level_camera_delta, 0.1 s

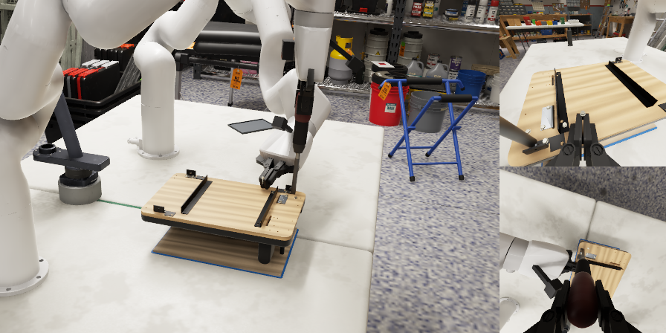R 128 303 1033, -2 100 -3, 0 -3 -100, 33. L 68 492 1057, -46 41 -79, -86 1 51, 2. Camera 610, 2 40 91, 100 -5 0

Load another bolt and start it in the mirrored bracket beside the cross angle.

R500498500501500499467 L500502500500500500498
